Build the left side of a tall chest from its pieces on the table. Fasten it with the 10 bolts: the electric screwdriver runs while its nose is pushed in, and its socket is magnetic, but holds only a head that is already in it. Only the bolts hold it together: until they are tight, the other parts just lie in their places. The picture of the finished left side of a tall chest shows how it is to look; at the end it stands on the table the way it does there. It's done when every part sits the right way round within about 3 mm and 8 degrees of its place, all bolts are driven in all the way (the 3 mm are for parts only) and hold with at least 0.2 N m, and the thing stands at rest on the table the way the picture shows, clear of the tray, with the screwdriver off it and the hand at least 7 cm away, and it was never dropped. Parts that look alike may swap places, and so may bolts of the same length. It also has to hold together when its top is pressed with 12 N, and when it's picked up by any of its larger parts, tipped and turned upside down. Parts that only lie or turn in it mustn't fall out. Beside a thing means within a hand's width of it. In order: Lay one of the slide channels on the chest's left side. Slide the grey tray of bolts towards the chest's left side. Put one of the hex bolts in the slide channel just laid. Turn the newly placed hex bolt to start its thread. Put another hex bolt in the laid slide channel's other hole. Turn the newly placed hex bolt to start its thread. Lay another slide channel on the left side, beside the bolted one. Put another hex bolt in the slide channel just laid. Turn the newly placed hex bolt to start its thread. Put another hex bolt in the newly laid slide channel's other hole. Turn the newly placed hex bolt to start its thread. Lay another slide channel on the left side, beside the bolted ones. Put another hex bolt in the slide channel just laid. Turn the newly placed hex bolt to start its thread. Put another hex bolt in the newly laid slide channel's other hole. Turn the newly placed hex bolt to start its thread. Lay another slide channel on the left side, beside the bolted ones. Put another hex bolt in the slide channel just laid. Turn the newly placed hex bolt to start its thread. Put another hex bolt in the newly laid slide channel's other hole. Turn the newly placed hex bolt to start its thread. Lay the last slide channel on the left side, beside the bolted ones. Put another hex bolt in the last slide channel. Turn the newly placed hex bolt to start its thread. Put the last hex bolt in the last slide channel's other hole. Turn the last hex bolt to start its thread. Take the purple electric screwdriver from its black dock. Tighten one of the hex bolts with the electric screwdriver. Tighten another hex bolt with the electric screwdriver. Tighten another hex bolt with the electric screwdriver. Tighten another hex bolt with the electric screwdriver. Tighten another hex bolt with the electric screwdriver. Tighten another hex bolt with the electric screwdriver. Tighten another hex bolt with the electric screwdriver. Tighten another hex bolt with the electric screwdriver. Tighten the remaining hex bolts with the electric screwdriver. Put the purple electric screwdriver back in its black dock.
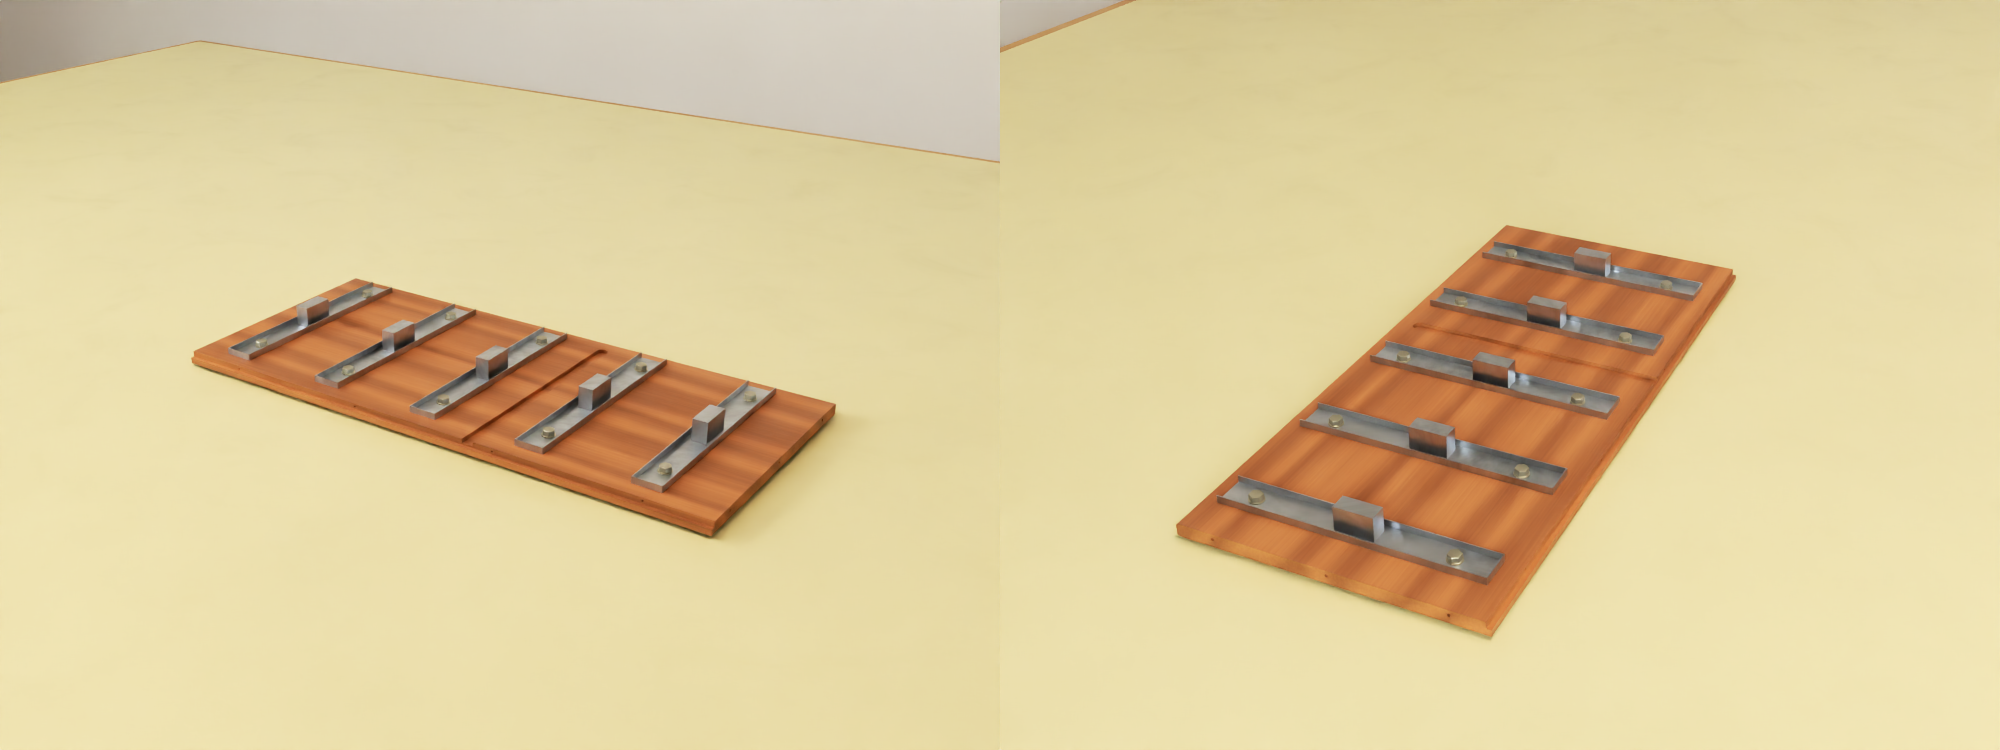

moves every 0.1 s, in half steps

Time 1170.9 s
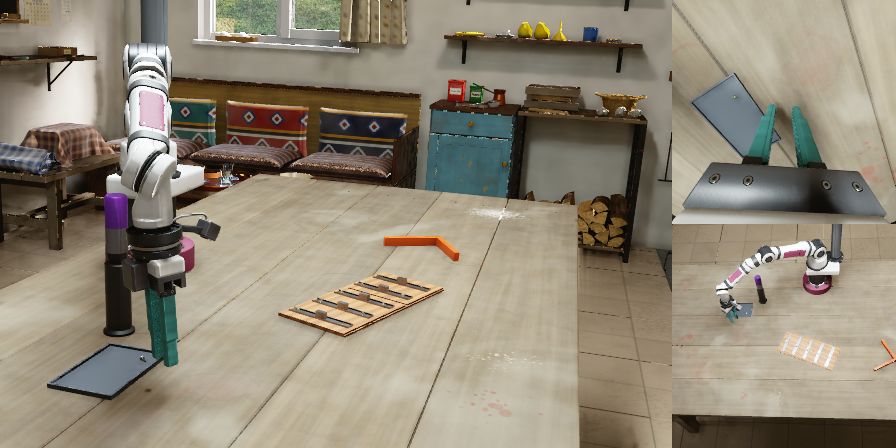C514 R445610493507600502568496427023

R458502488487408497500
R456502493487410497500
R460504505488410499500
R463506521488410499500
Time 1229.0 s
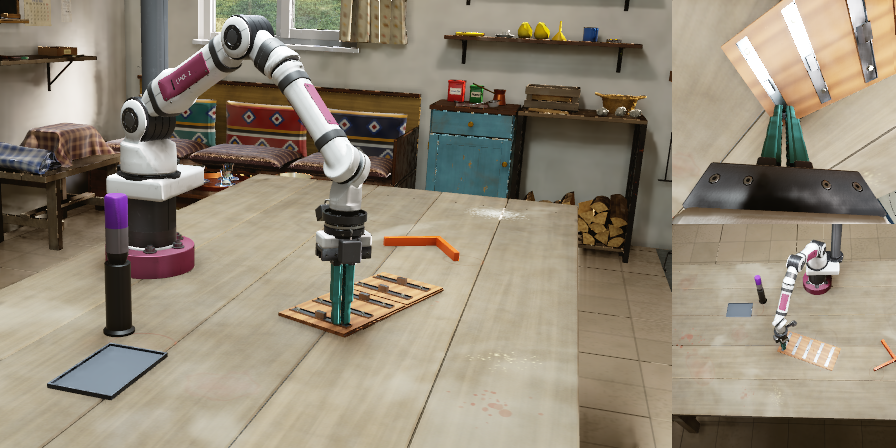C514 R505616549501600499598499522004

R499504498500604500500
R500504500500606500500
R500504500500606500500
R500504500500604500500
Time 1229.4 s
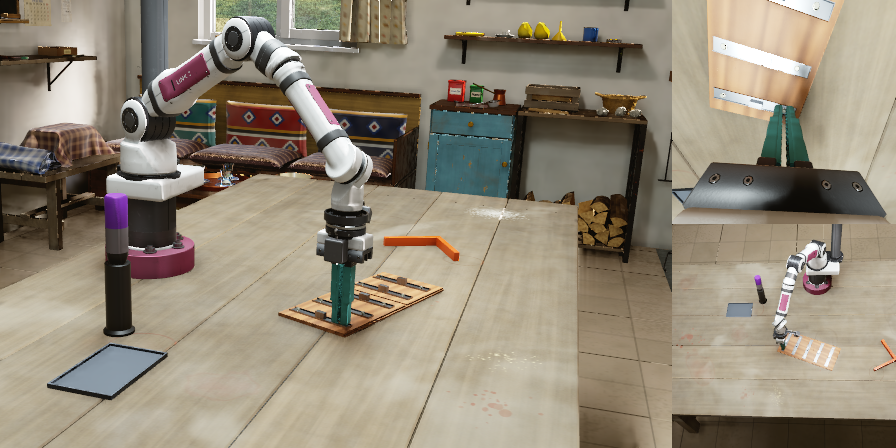C514 R505616549500600499584500446004

R498504501499604498500
R498504501499604498500
R498504501500604500500
R498504501501604502500
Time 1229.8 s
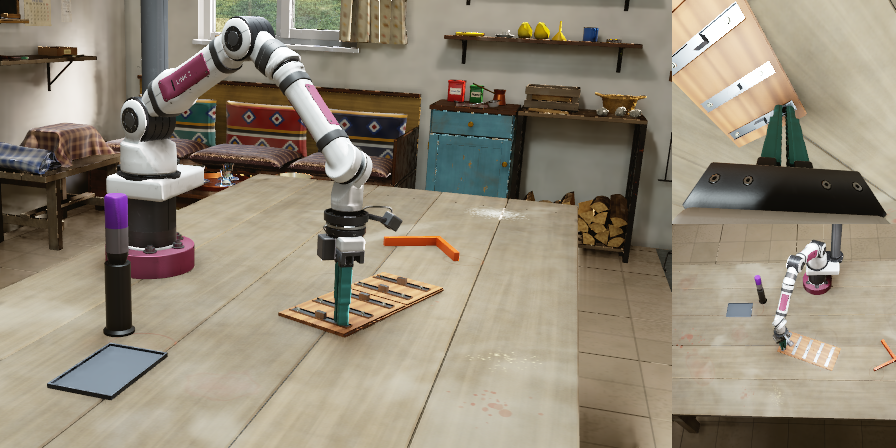C514 R505616549500600499521499402004

R498504501500606500500
R498506501500606500500
R498506501502604499500
R498504501502594499500
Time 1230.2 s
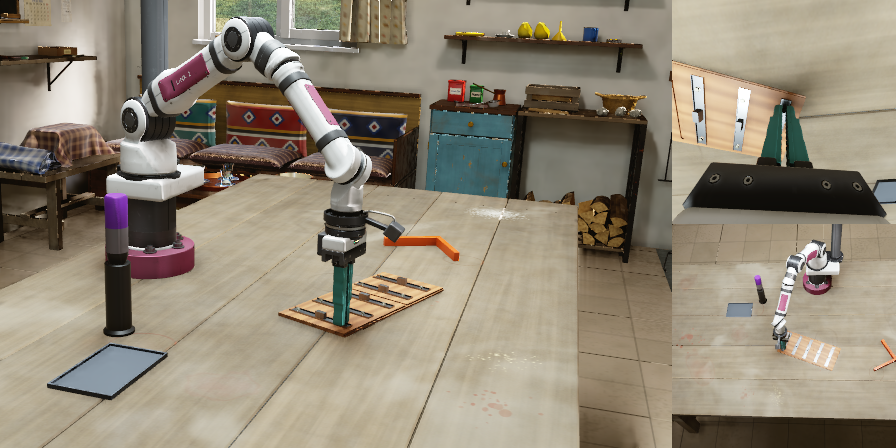C514 R505616549500600500446500416004

R499504503500558500500
hold
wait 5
R498502501
R496502502500500500515
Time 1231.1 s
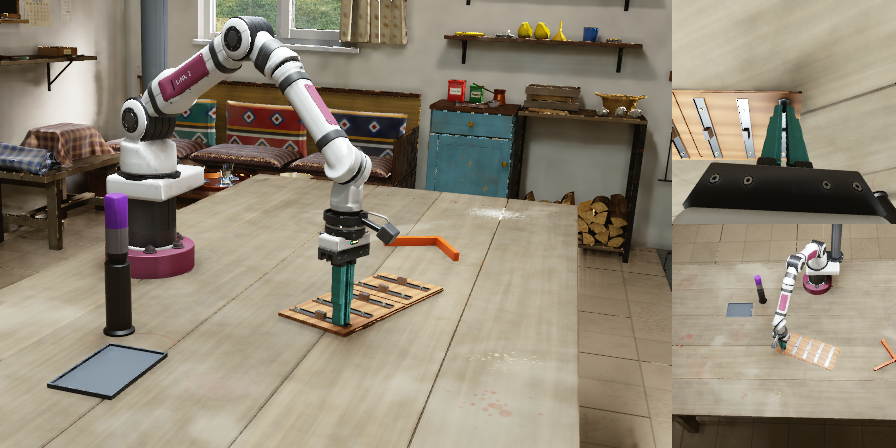C514 R505616549500600499433500426004

R498502501500500500507
R498502501
hold
hold
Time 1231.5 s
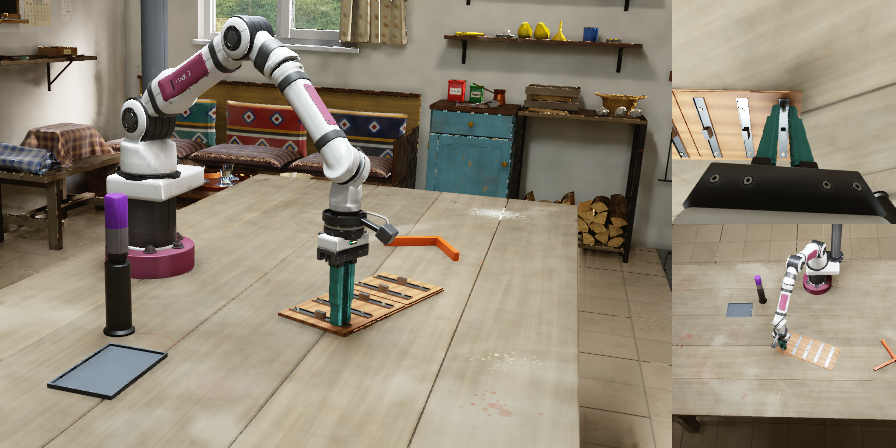C514 R505616549500600499433500426011

hold
R500500500500480500500
R498500501500436500500
R498500501500402500500
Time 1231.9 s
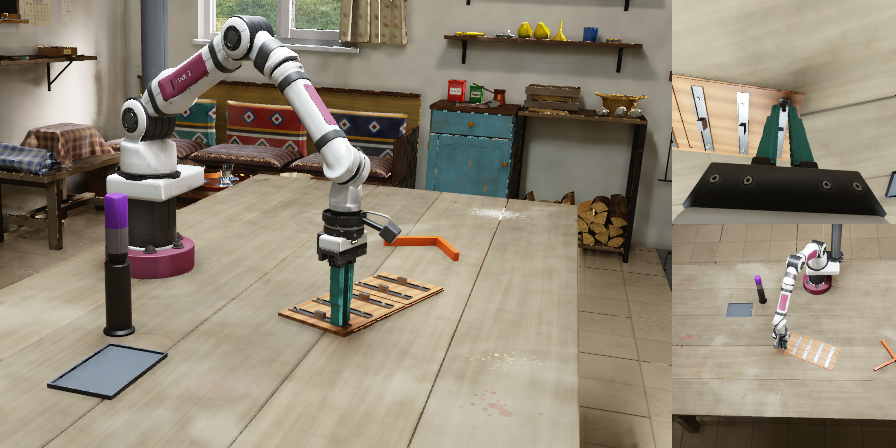C514 R505616550500600499451500413011

R500500500500390500500
R500500500500390500500
R500500500500390500500
R500500500500390500500
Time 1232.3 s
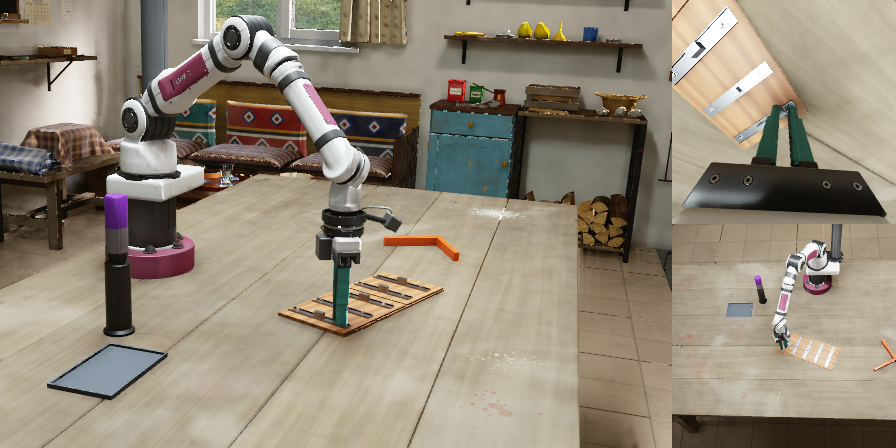C514 R504616549501600499532499405011

R498500501500390500500
R498500501500390500500
R500500500500390500500
R502500499501390502500
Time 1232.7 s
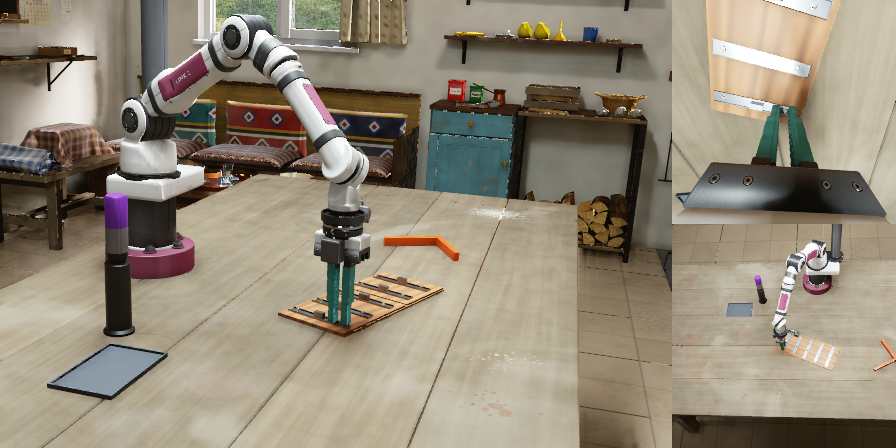C514 R504616549501600499592499460011

R502502499501390502500
R500502500500390500500
R498500501500390500500
R500500500500390500500
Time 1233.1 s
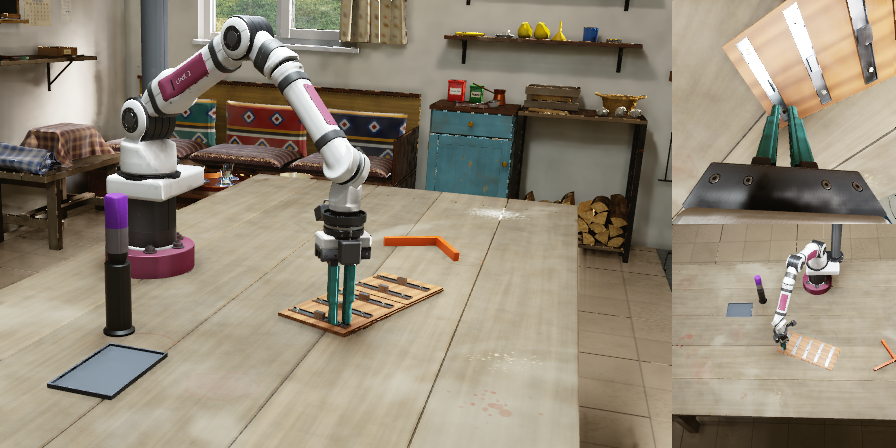C514 R504616549501600500591499542011

R500502500500390500500
R500502500500390500500
R500502500500390500500
R500500500500390500500
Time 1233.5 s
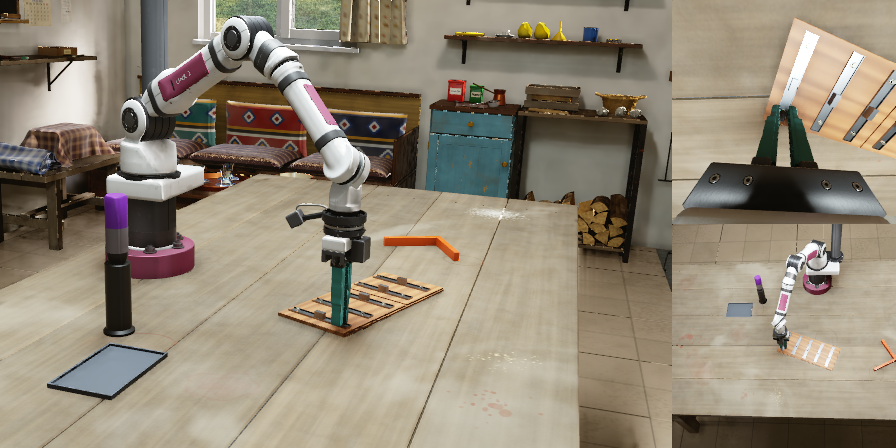C514 R505616549500600500530499595011

R500500500500392500500
R500500500500412500500
R500500500500454500500
R500500500500488500488
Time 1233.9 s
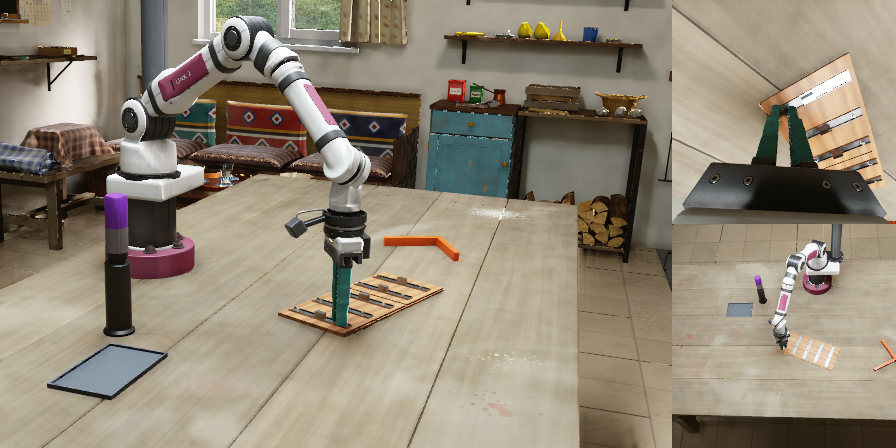C514 R505616549500600501471499596011

hold
hold
hold
R501502502
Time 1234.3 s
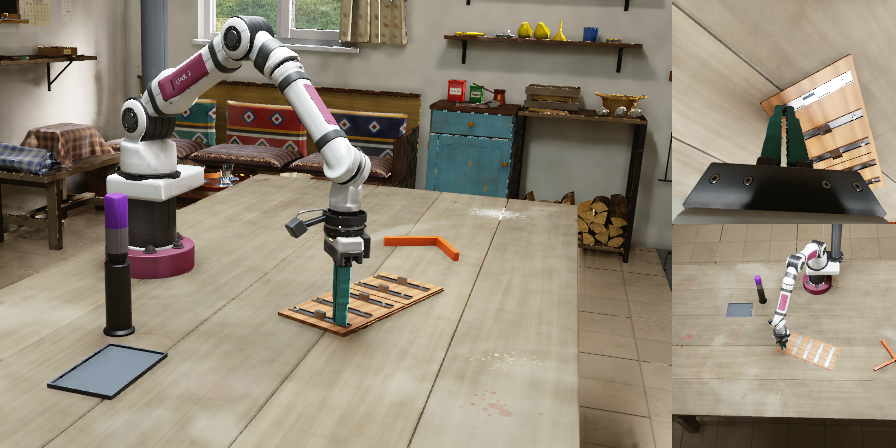C514 R505616549500600501469499595005

hold
hold
hold
hold
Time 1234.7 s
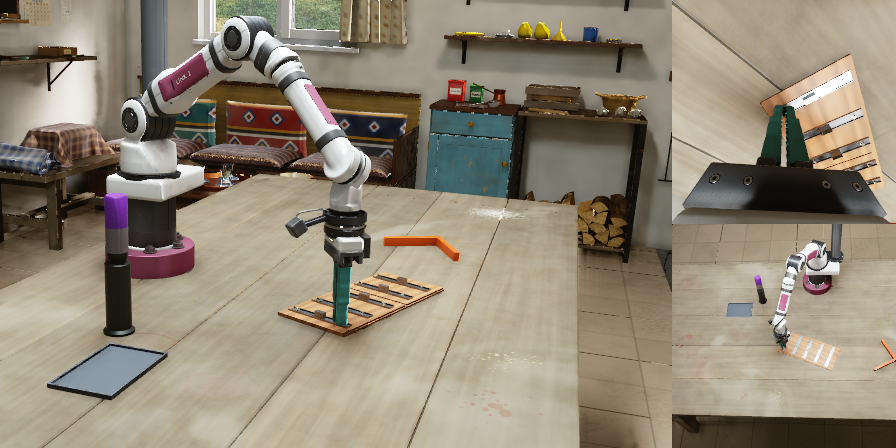C514 R505616549500600500469500595005

hold
hold
hold
R501502502500502500500
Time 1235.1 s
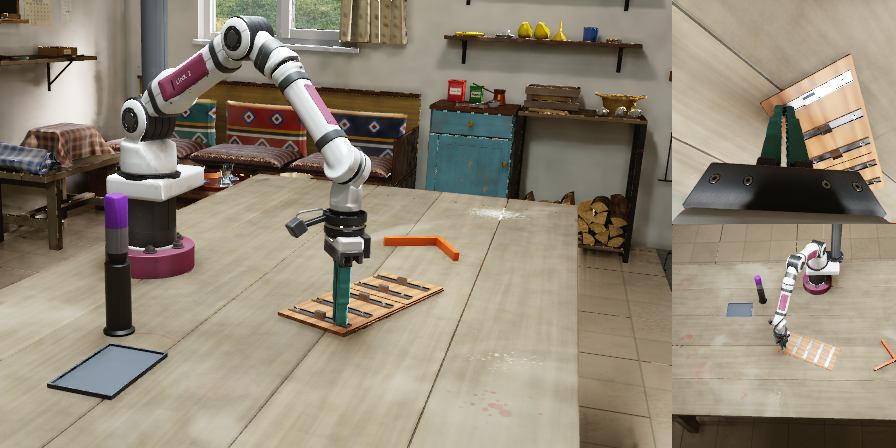C514 R505616549500600500469500595005

R500502500499534498500
R500504500499574498500
R500504500500596500500
R500504500500600500500
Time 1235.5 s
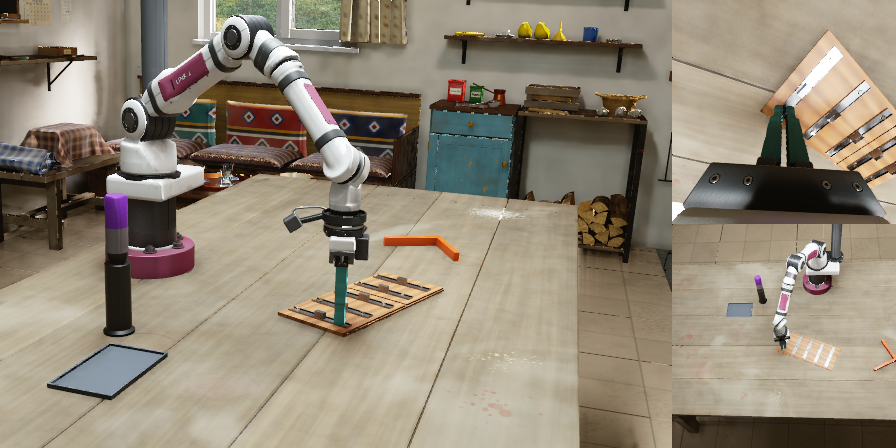C514 R505616549500600500515500599005

R500504500500600500500
R500504500500602500500
R500504500500602500500
R500504500500602500500
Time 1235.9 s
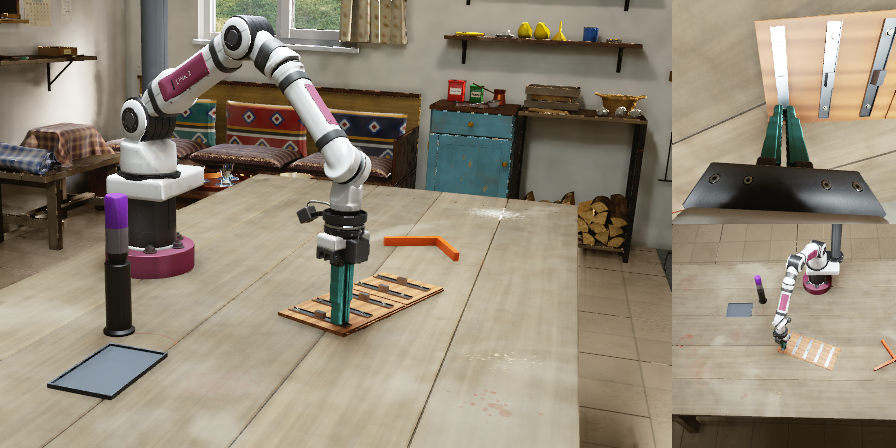C514 R505616549500600499579500561005

R499504498500600500500
R499504498500600500500
R499504498500602500500
R498504501500602500500
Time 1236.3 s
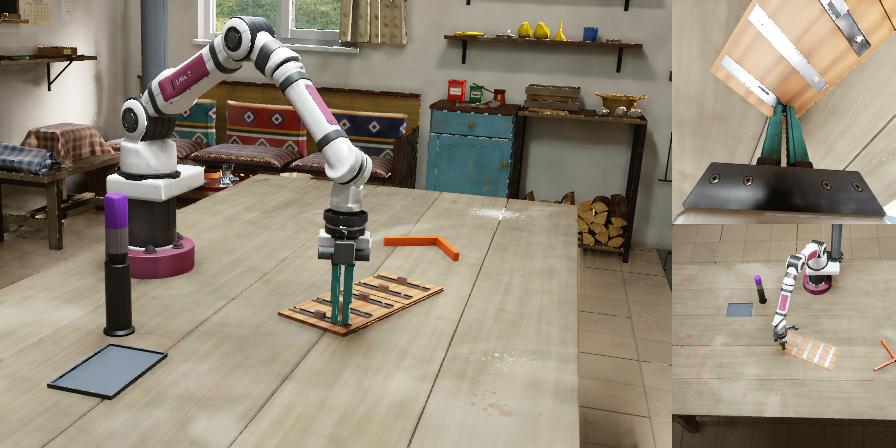C514 R504616549500600500600500500005

R498504501500602500500
R498504501500602500500
R498504501500602500500
R498506501500600500500
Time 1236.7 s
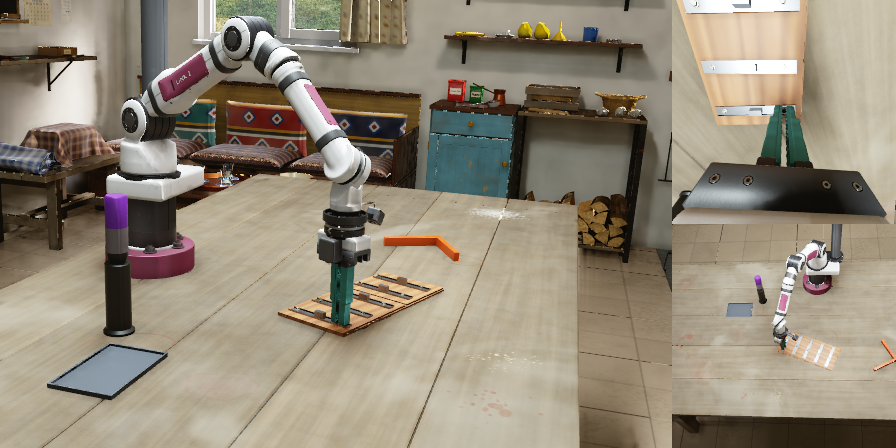C514 R504616549500600500565500424005

R498504501501600502500
R498504501501602502500
R498506501500602500500
R498506501500602500500
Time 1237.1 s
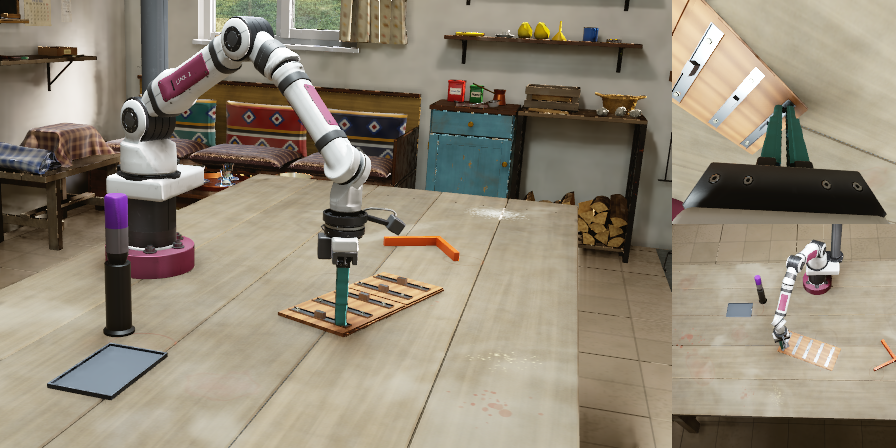C514 R505616550500600500495500400005

R498504501501602502500
R498504501501598502500
R499504503500566500500
R499504503500528500500
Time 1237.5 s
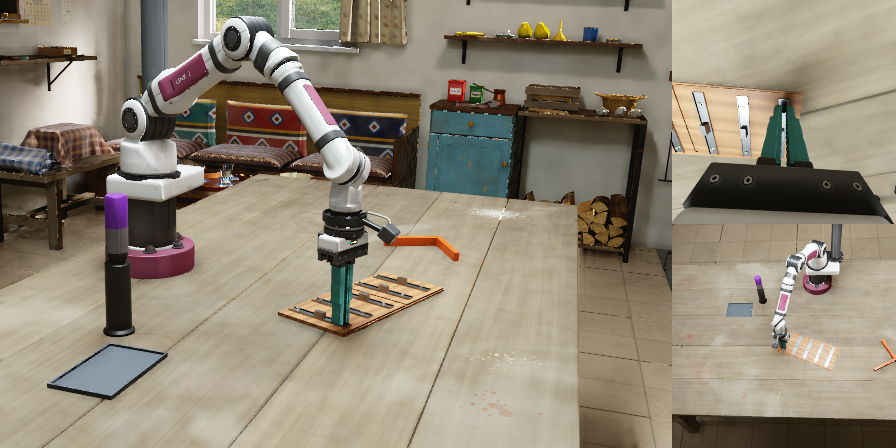C514 R505616550500600500435500424005

hold
hold
hold
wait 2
R498500501
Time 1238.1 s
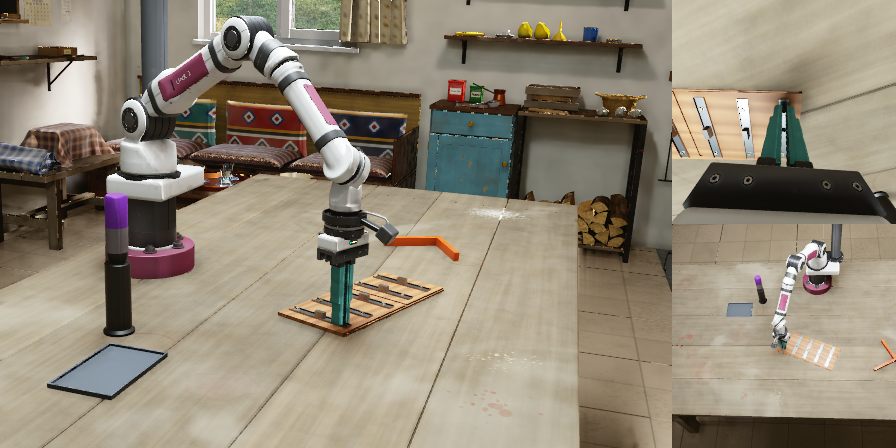C514 R505616550500600500433500426005

hold
hold
R500498500
hold
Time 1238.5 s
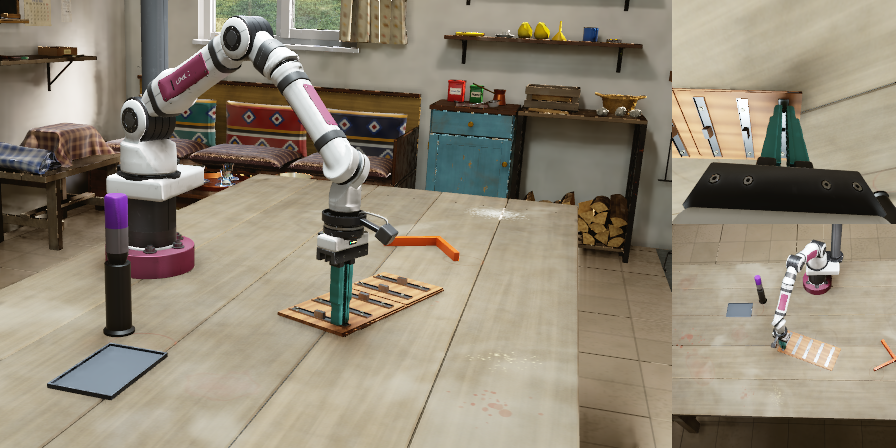C514 R505616550500600500433500426005

hold
hold
hold
hold
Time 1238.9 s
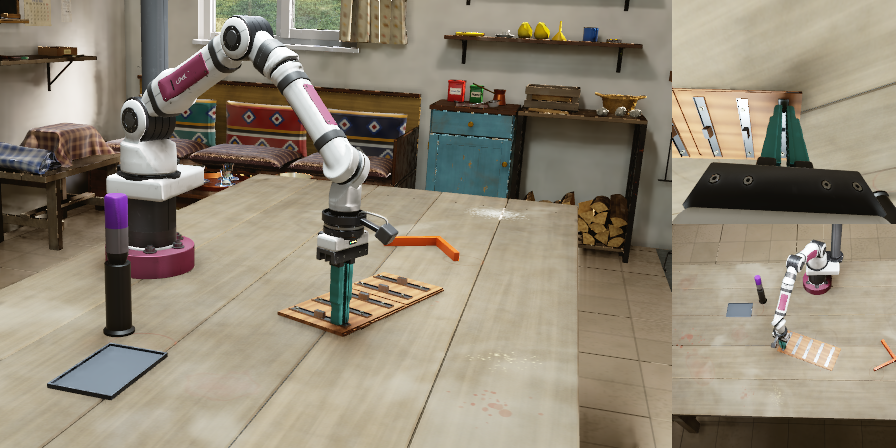C514 R505616550500600500433500426005

hold
hold
R500500500
hold
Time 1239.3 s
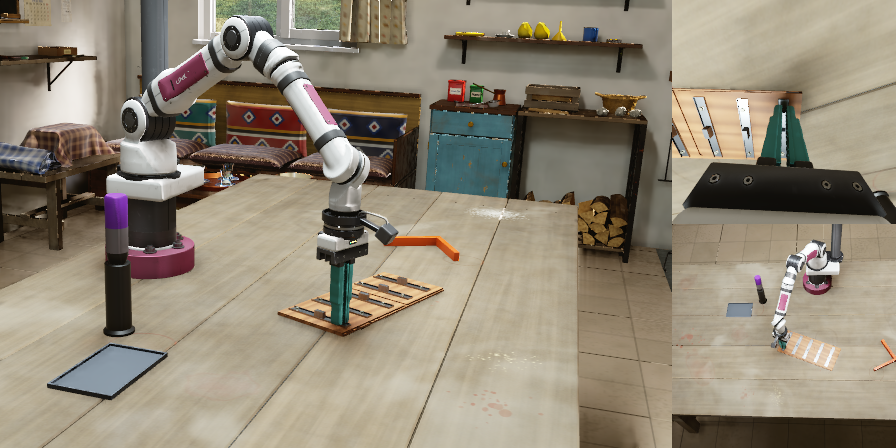C514 R505616550500600500433500426005

hold
hold
hold
hold
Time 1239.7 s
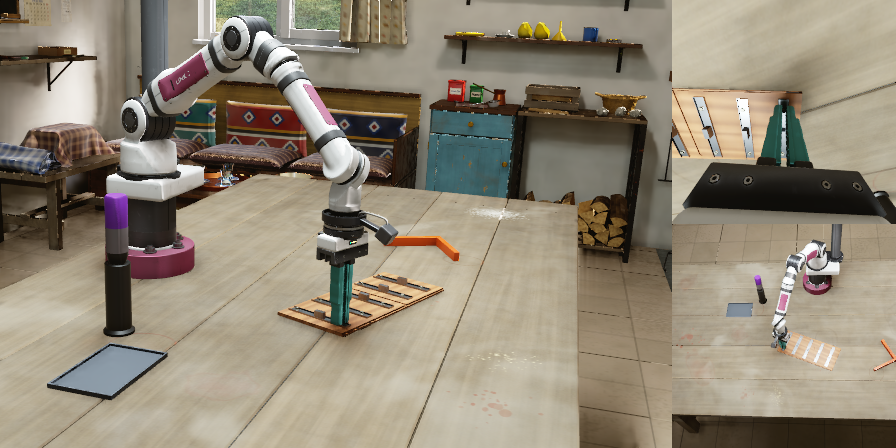C514 R505616550500600500433500426005

hold
hold
hold
hold
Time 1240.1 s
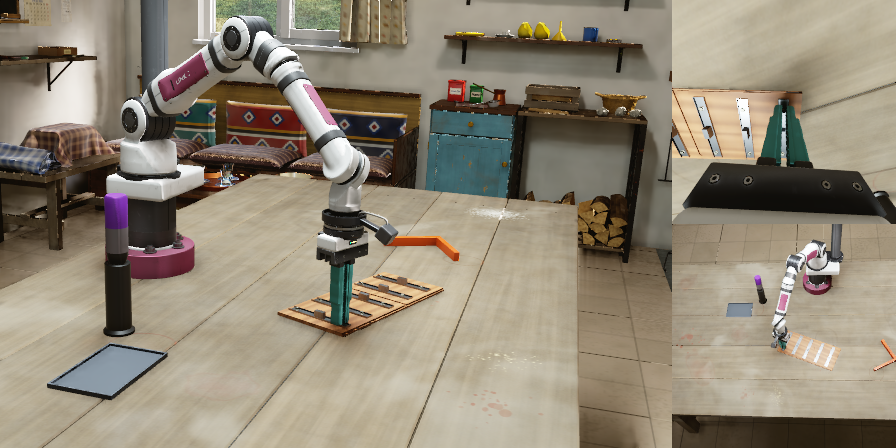C514 R505616550500600500433500426005

hold
hold
hold
hold
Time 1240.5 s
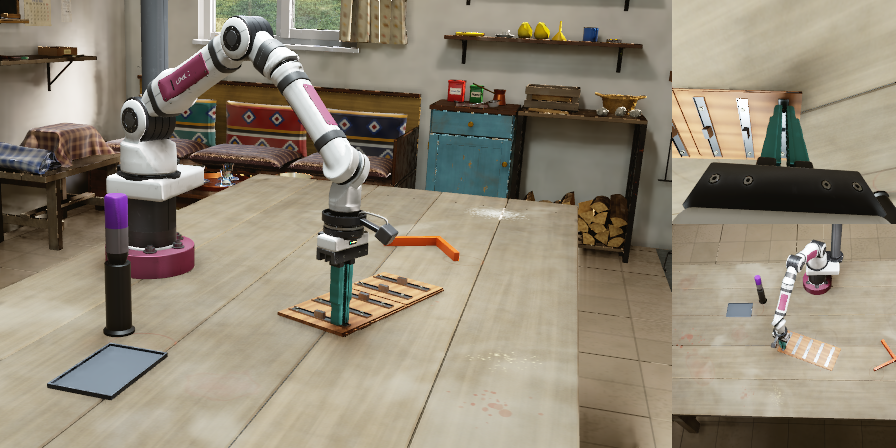C514 R505616550500600500433500426005

hold
hold
hold
hold
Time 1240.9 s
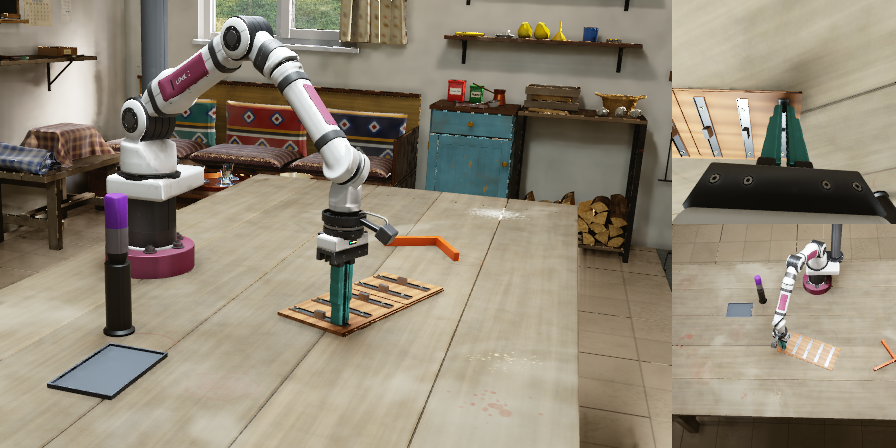C514 R505616550500600500433500426005

hold
hold
hold
hold
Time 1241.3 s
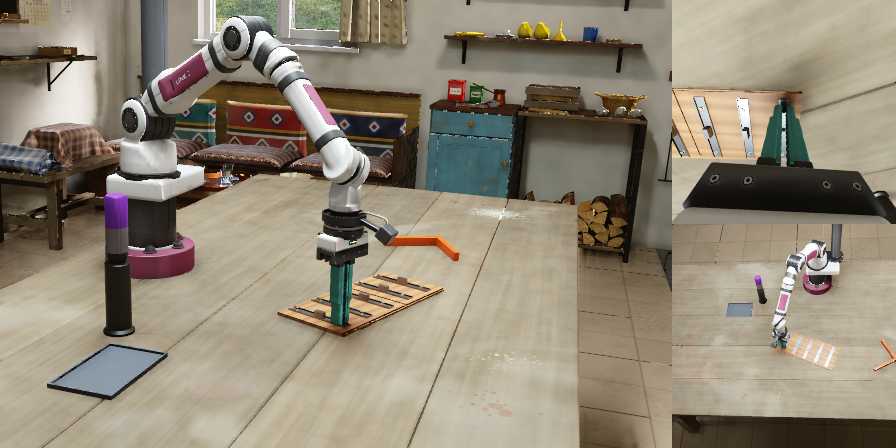C514 R505616550500600500433500426005

hold
hold
hold
hold
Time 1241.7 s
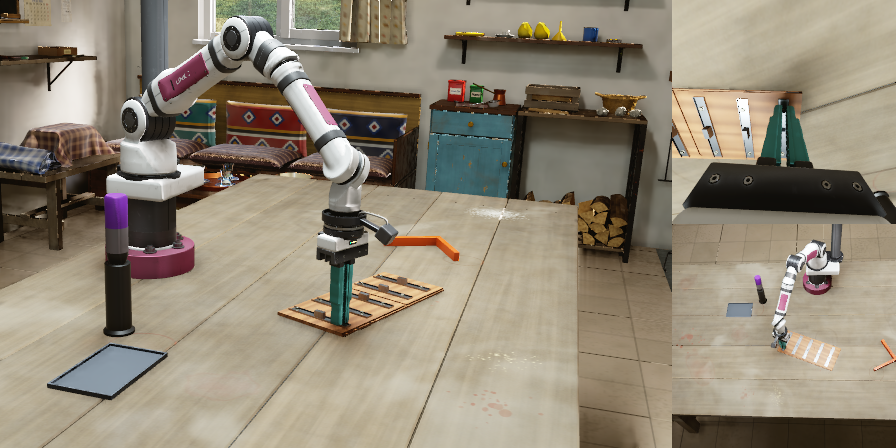C514 R505616550500600500433500426005

hold
hold
hold
hold
